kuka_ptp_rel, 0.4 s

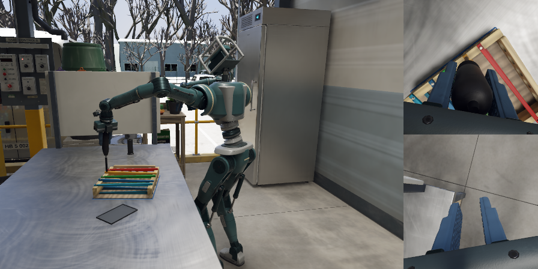R joints 109 33 -117 73 -88 66 53, 638 -247 1041, 36 -10 -93, -22 -97 1, 24. L joints 12 108 -38 79 -57 58 -37, 351 650 989, 24 -3 -97, -17 -98 -1, 36. Torso joints 425. Base. Camera -985 1532 1387, 60 -77 -22, -79 -61 1

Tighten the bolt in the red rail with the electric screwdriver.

R: PTP_REL {A1 -0.15, A2 -0.04, A3 -0.05, A4 -0.04, A5 -0.07, A6 -0.14, A7 0.05}
L: PTP_REL {A1 0.32, A2 0.72, A3 3.73, A4 3.66, A5 -2.97, A6 1.85, A7 5.57}
L: GRIP(1.5)
SET_torso({t1 1.4})
